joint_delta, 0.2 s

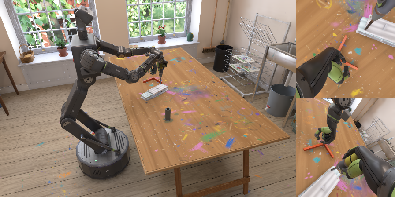R joints 55 0 -34 64 42 -74 -17, 608 32 183, 0 4 -100, 64 77 3, 26, tips 16 28 123, 24 68 125, 6 69 125, -10 43 56, -22 42 51. L joints 56 15 -29 41 47 -95 3, 548 198 83, -67 -14 -73, -74 23 63, 3, tips 18 -34 106, 18 -60 108, 7 -44 74, -10 -40 66, -21 -39 60. Torso joints 457. Base. Camera 92 -1551 980, 20 81 -55, 96 -26 -3

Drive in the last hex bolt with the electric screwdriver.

R497498498492499505498485t504526490i499487496m500486494r500499499l500500500 L502499500496500501498499i500500500m500500499r500500500l500500500 B500500500
